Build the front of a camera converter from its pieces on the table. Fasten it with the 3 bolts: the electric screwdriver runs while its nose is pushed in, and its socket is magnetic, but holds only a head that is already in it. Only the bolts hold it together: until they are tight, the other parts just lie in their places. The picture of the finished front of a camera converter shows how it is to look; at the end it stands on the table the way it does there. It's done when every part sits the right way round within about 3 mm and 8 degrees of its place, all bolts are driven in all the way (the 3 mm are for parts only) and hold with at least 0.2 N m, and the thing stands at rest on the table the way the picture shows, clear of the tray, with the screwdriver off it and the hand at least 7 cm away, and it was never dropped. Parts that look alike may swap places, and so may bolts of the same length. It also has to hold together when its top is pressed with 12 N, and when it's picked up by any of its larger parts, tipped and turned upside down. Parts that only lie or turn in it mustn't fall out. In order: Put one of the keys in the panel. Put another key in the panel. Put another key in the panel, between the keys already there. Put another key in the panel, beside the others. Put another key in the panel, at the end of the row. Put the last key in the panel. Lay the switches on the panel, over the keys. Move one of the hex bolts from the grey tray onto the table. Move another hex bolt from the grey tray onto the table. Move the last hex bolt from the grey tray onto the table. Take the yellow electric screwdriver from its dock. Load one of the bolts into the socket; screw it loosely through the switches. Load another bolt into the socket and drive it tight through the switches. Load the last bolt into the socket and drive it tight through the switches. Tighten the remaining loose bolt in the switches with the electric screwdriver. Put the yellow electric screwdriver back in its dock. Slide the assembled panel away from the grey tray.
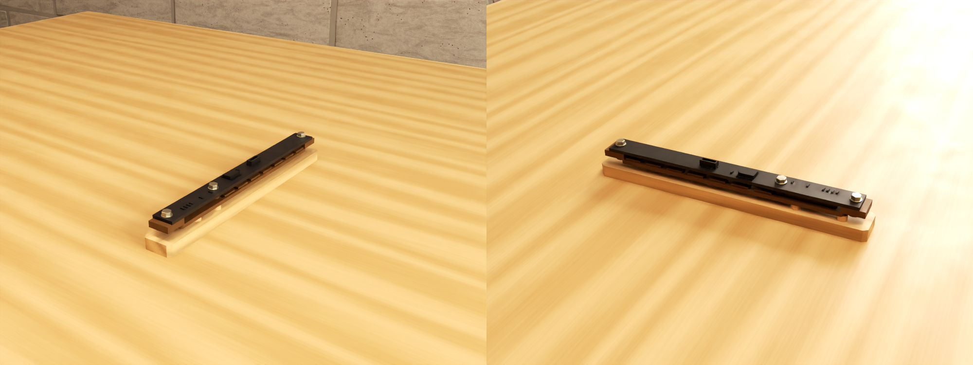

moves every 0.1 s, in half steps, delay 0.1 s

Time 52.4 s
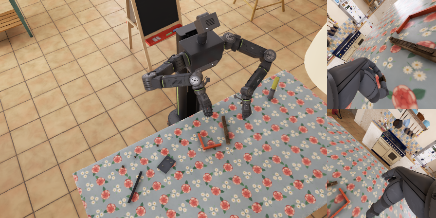C553 R541830495500600500548500412081t513490603i518589604m503589605r489590602l476588586e459808535 L616927544500600496503504600005t515474590i515451591m505462553r491464547l482465543e661854623

L424504435498494500500
L422506437498494500500
L422504437498494500500e439522422
L422506441498494500500
L426504446500494500500
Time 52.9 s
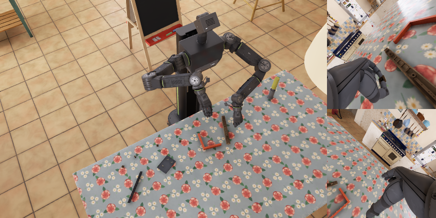C553 R541830495500600500548500412081t513490603i518589604m503589605r489590602l476588586e459808535 L599928529501600496498504600005t515474590i515451591m505462553r491464547l482465543e649860605

L439504456
L455502467498496500500
L473500481
L484500489
hold
